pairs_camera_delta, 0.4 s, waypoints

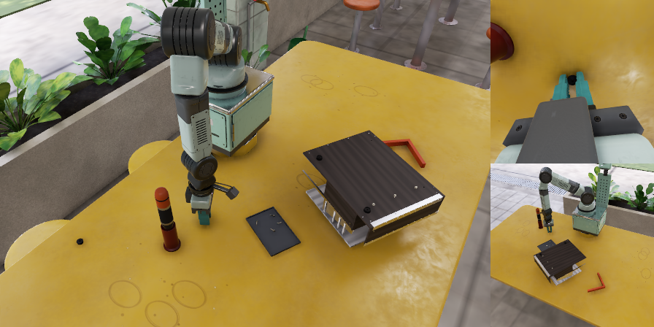R -117 158 1147, 0 73 68, 8 -68 73, 16. Camera 911, 0 -73 -68

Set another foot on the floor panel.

position x=+11 y=-17 z=-21 rotation rx=-0.5 ry=-0.8 rz=-1.4 grip=-16
